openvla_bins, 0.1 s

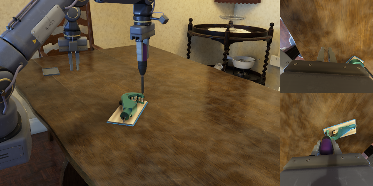R 12 -137 1199, 1 93 37, -46 33 -82, 35. L -266 -105 1302, -1 93 37, 98 -8 21, 13. Base. Camera 511, 1 -93 -37

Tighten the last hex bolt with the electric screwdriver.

128 128 128 128 128 128 2 128 128 128 128 128 128 30 128 128 128
